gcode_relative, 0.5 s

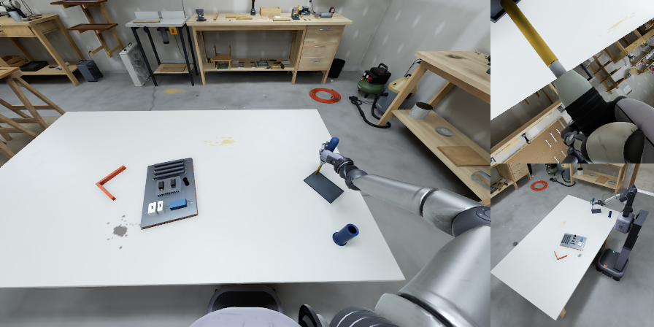R 641 -363 907, 89 -45 -8, 43 89 -18, 0, tips 14 55 98, 18 60 105, 4 32 101, -10 44 100. Base. Head 0 50. Camera 129 -3 1407, 65 0 -76, 0 -100 0

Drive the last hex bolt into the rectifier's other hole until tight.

G91 G1 X7.7 Y-9.9 Z0.2 A0.2 B0.1 C-9.7 S0.0
M100 (middle) 0.0 0.3 1.0
